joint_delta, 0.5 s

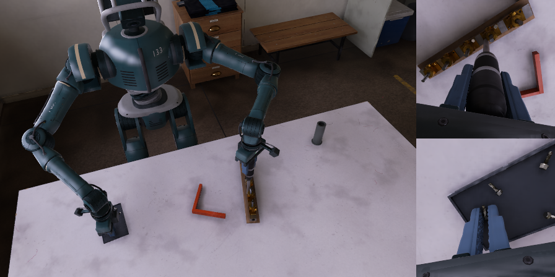R joints 61 41 -85 75 -108 71 -45, 507 -265 16, 1 0 -100, -99 14 -1, 9. L joints 75 47 -75 85 -99 93 -113, 516 275 188, -2 -2 -100, 50 -86 0, 33. Torso joints 427. Base. Camera 1198 -37 1123, -67 17 -72, 29 96 -5

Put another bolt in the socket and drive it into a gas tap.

R504496501498505508500504 L496500498499498494498467 B500500500
